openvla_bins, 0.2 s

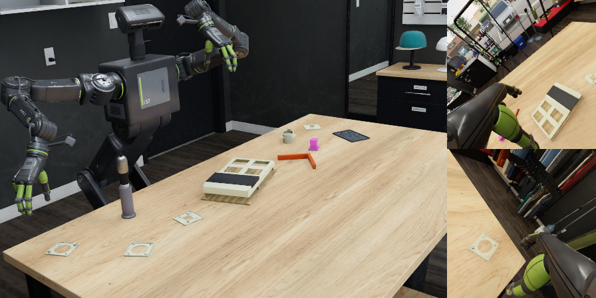R -547 161 1517, 6 95 31, -27 31 -91, 85, tips 15 -3 124, 23 96 126, 6 96 125, -10 40 66, -21 39 59. L -17 -291 1832, 6 94 33, -76 -17 62, 96, tips 15 12 123, 23 -106 124, 6 -106 125, -10 -40 66, -21 -39 60. Base. Camera 731, -6 -94 -32

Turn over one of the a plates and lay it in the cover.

141 138 122 128 128 128 225 128 128 128 128 128 128 128 128 128 128 128 128 128 128 128 128 128 128 128 128 128 255 128 128 128 128 128 128 128 128 128 128 128 128 128 128 128 128 128 128
